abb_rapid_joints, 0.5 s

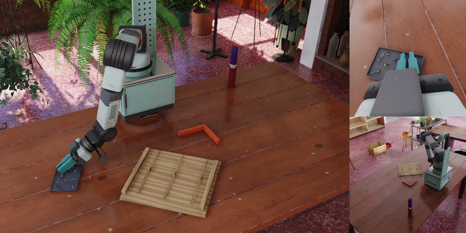R joints 29 70 -14 119 48 -48 19, 240 -448 21, -6 -81 -58, -100 8 0, 10. Camera 1553 -698 1068, -73 42 -54, 48 88 2
MoveAbsJ [29.1,70.3,-14.4,119.0,47.8,-48.4,19.1], vmax, fine, tool0;
g_MoveTo 10.5;

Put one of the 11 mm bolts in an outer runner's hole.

MoveAbsJ [28.9,70.5,-14.7,119.1,47.0,-47.8,20.1], vmax, fine, tool0;
g_MoveTo 0.4;
